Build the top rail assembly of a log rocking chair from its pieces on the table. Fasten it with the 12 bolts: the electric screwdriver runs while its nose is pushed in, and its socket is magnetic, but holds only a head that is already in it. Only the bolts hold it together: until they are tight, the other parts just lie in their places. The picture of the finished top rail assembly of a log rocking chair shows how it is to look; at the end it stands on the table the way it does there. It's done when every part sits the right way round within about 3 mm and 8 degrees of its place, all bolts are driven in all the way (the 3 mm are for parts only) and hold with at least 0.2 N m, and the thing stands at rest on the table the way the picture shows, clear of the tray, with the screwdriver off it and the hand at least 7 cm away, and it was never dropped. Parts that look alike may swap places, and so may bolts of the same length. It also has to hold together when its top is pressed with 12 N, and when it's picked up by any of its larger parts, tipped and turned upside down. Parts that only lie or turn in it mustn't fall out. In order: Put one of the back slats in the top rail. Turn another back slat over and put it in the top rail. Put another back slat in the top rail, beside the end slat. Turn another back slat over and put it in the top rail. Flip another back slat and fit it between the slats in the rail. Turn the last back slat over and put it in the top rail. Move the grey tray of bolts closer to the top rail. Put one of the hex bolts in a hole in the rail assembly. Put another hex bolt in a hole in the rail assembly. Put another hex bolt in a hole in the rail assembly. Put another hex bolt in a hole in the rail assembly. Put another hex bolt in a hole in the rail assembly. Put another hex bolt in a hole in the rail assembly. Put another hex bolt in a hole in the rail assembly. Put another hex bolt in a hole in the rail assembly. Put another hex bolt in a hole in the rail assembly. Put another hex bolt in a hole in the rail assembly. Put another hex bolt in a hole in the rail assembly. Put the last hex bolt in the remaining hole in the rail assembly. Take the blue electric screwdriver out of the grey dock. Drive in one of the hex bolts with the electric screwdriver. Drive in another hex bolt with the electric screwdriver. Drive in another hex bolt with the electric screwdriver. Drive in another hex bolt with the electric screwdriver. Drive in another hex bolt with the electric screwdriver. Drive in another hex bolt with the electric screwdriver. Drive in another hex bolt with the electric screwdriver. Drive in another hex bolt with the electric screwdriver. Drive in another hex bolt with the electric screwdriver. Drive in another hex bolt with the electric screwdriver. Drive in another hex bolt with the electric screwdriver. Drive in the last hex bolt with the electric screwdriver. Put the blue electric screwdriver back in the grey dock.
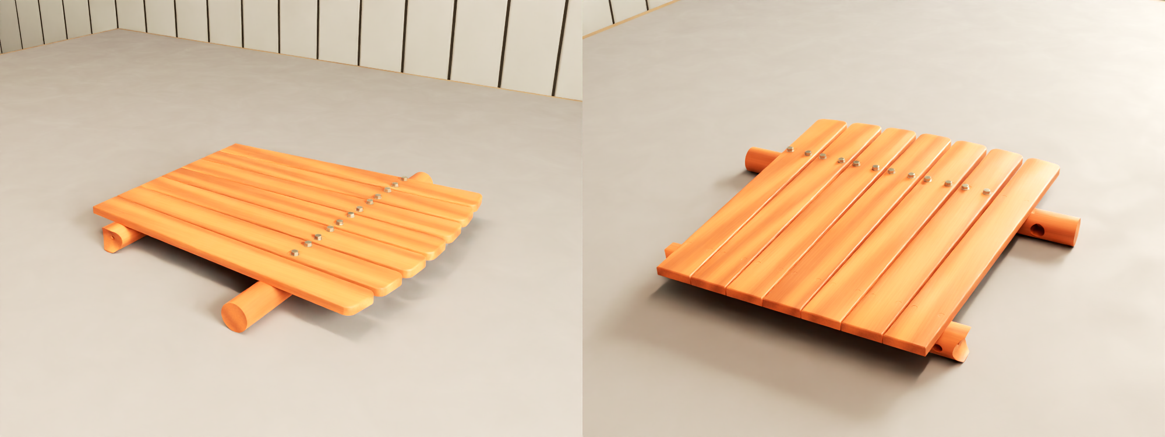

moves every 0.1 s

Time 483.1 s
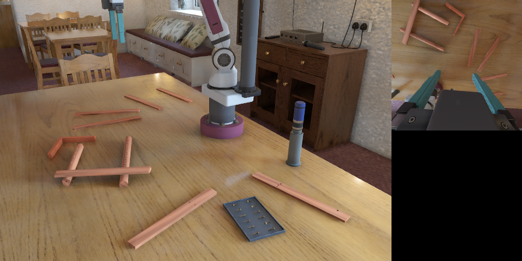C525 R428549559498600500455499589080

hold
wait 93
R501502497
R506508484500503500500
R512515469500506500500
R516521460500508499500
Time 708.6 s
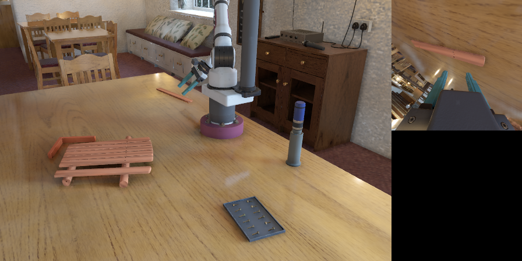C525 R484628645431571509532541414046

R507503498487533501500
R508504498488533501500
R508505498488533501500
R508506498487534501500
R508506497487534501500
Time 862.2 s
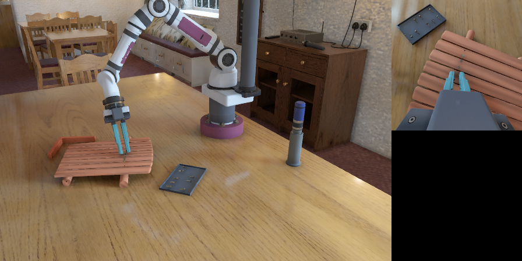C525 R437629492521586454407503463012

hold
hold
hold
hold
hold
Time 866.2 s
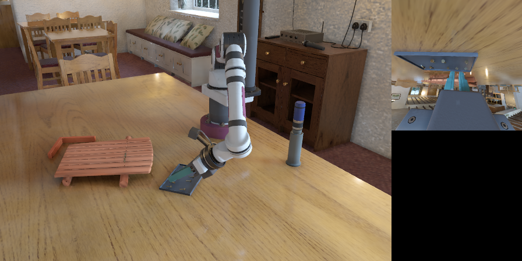C525 R481634455431563536452498412010

hold
hold
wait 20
R500501500500499500500
R500503500500498500500
R501505500500496500500
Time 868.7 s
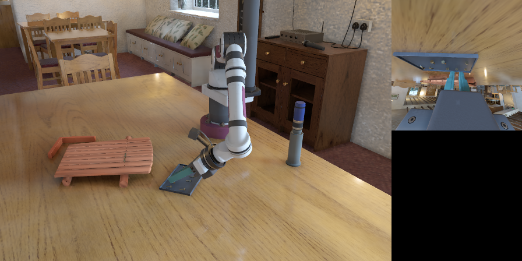C525 R481635455431563535454498411010

R501505501501496500500
R500504500
R500503500
R500503500
R501503500
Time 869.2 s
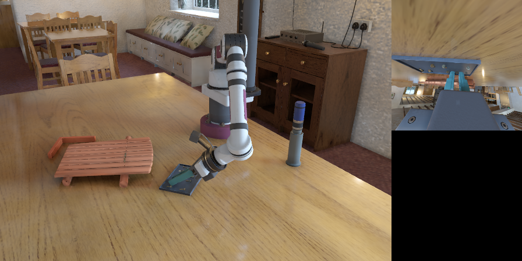C525 R482637455430563533456499410010

hold
R500501500
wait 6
R500501500500500500490
hold
hold
hold
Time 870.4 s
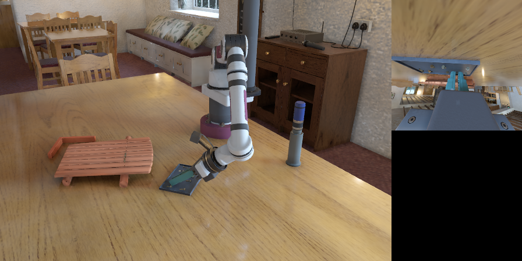C525 R482637455429562533456498410006

hold
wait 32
R499493501499500499500
R499481502498501498500
R492475509494504494500
R481479519489508489500
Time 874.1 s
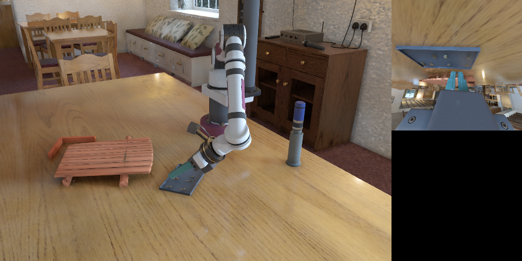C525 R480630457433567531455496411006

R472486526483511483500
R469492529479514479500
R470495529478515477500
R471496526478514477500
R474496523478513479500
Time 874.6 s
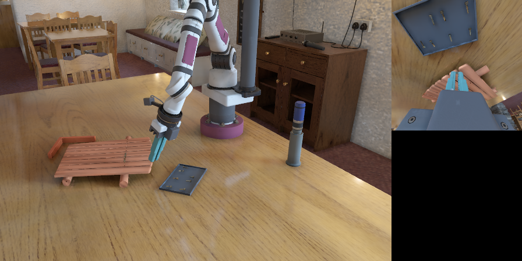C525 R463625472470595512432488428006

R477496521480513481500
R479495520482512483500
R480494519483511483500
R479494520483511483500
R475494521482511483500
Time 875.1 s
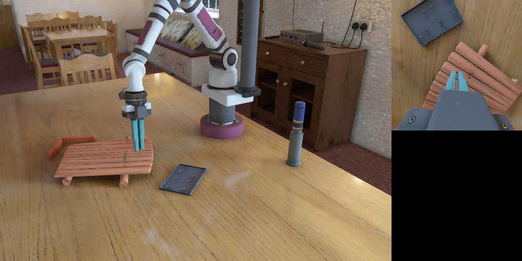C525 R450621485503598481414492449006

R474495523482510484500
R474496522484509486500
R479501518489507489500
R487508512493504493500
R494513506497502497500
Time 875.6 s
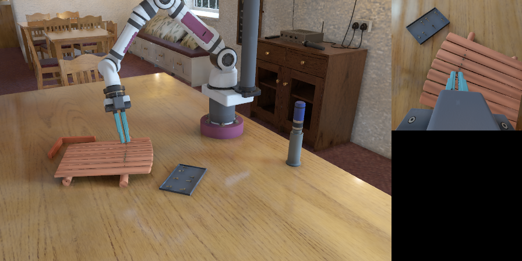C525 R437622496521587455407503463006

R497515501499501499500
R499511500
R500505500
hold
hold
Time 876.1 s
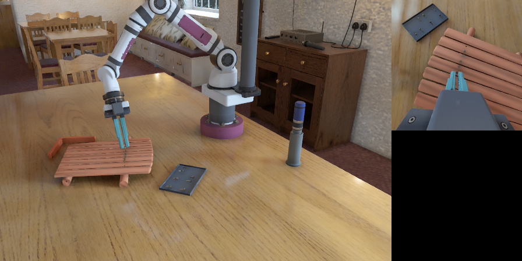C525 R437626496521587454407503464006

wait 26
R500501500
R499502500
R499502500
R500502500
R501502500
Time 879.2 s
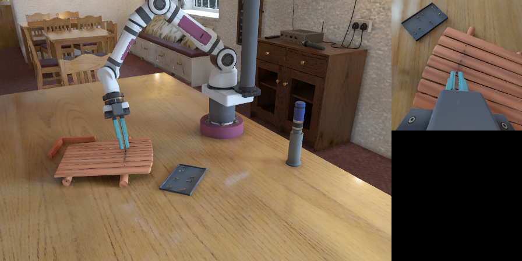C525 R436627496521587454407503464006

R501502500
R500502500
hold
R500501500
hold
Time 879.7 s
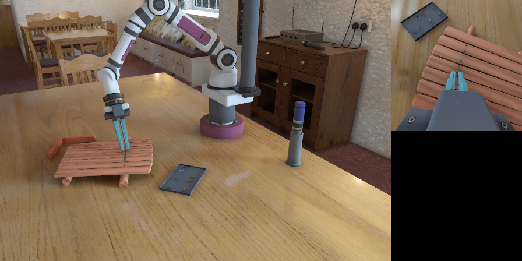C525 R437628496521587454407503464006

hold
hold
hold
hold
hold
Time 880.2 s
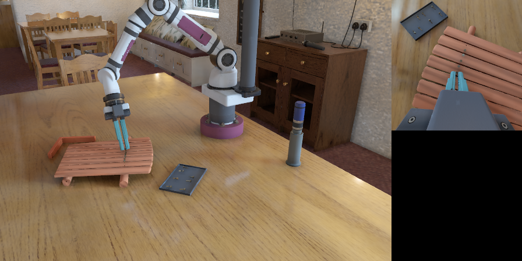C525 R437628496521587454407503464006

hold
hold
hold
R500501500
R500502500
R500502500
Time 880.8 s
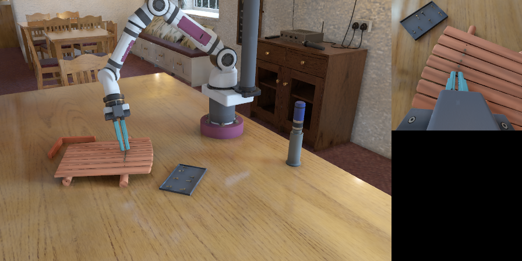C525 R437628496521587454407503463006

hold
R500501500500500500514
R500501500500500500506
hold
hold
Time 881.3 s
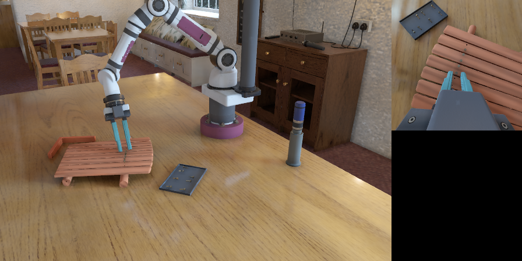C525 R437629496521587454407503463020

hold
hold
hold
hold
hold
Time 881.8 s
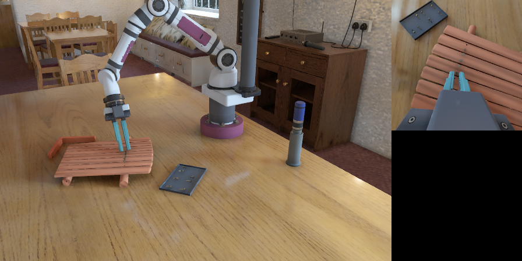C525 R437629496521587454407503463012

hold
hold
hold
hold
hold
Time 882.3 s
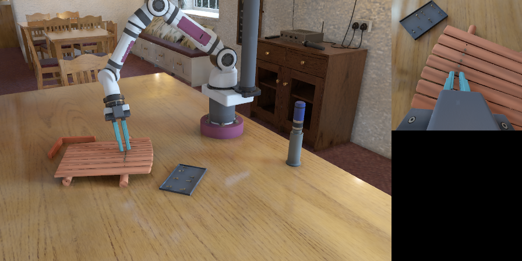C525 R437629496521587454407503463012

hold
hold
hold
hold
hold
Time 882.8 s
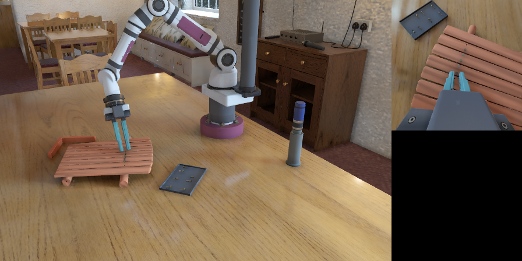C525 R437629496521587454407503463012

hold
hold
hold
hold
R500499500
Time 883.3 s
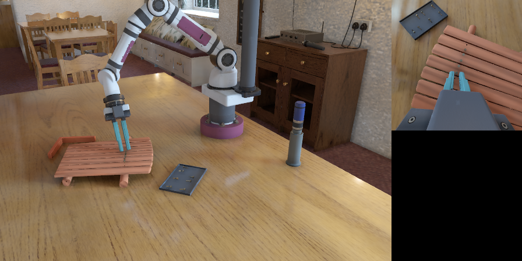C525 R437629496521587454407503463012

R500493500
R501484499500500500503
R507481495503498503500
R515484489508495508495
R524491484514491513500
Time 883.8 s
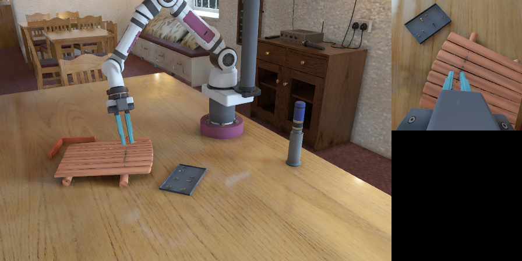C525 R441621493515591463409499459015

R529499481518489517500
R529504481519489518500
R525505483518489517500
R522504484517490516500
R520504484516490516500
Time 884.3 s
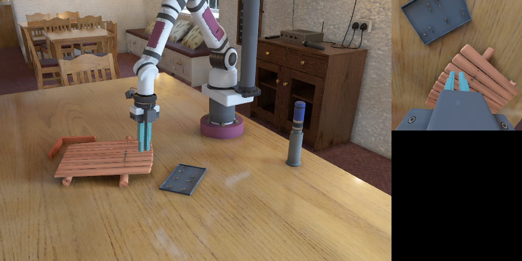C525 R457623482488599496422488439010

R521504484518489517500
R523504482520488518500
R525504480521487521500
R527503478522486522500
R529502476521487522500
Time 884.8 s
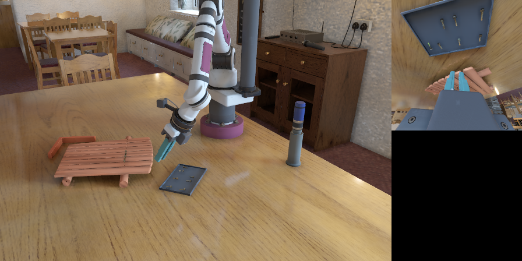C525 R472626470450583525443490418010

R530503475520487520500
R527506480516490516500
R521510486511493511500
R512514492507496506500
R504517497
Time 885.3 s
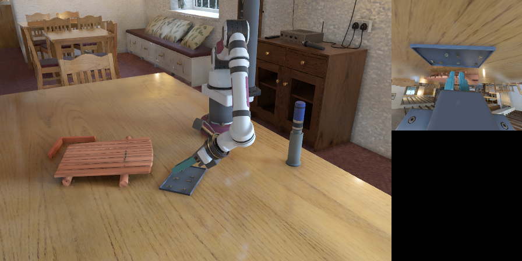C525 R484631461429562533456498410010

R500513499
hold
hold
R500500501
hold
